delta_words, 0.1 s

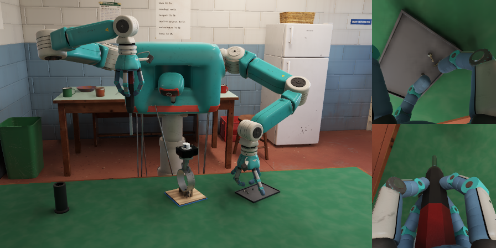R -189 199 1108, 1 100 2, -9 2 -100, 21, tips 0 -17 123, 18 0 122, 0 18 123, -16 0 123. L 235 551 1137, 1 100 0, -90 1 -43, 18, tips 0 16 111, 94 0 110, 0 -16 111, -96 0 108. Base. Camera 587, 0 27 96, 100 -1 0

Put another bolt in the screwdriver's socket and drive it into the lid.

R up 1 close 15t499521488i471503481m497469479r531503479 L left 1 down 9 away 1 ccw 6 open 1t500500500i503500497r500500500 B500500500
